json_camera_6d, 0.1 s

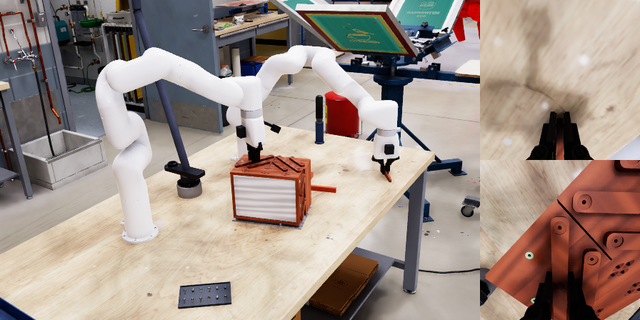R 50 -15 1789, 7 92 39, 43 32 -84, 16. L 598 33 2075, 7 92 39, 100 -7 -1, 8. Camera 907, -7 -92 -39
{"right": {"position": [0.050, -0.015, 1.789], "rotation": [0.899, -0.224, 0.378, 0.434, 0.324, -0.840], "gripper": 0.016}, "left": {"position": [0.598, 0.033, 2.075], "rotation": [-0.013, -0.388, 0.922, 0.998, -0.069, -0.015], "gripper": 0.008}}

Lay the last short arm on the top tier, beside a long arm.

{"right": {"position": [0.050, -0.015, 1.789], "rotation": [0.898, -0.227, 0.377, 0.435, 0.326, -0.839], "gripper": 0.013}, "left": {"position": [0.597, 0.020, 2.070], "rotation": [-0.013, -0.388, 0.922, 0.998, -0.068, -0.015], "gripper": 0.000}}
